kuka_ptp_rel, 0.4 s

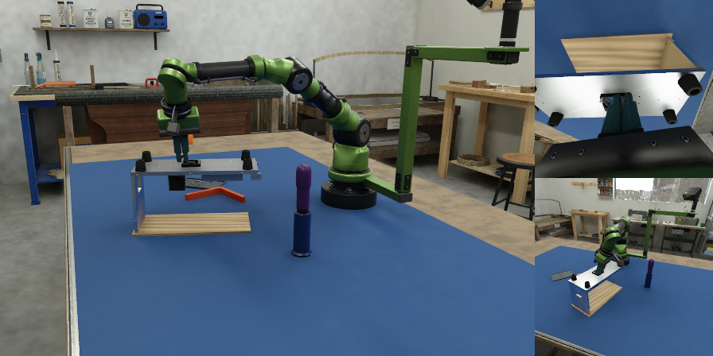R joints -25 52 -29 45 -38 119 63, 521 55 198, -13 -36 -92, 98 -17 -7, 6. Camera 768 1223 473, -36 -89 -27, -93 38 1

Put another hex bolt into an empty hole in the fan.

PTP_REL {A1 -0.70, A2 -0.38, A3 -0.06, A4 1.78, A5 0.47, A6 -2.08, A7 1.70}
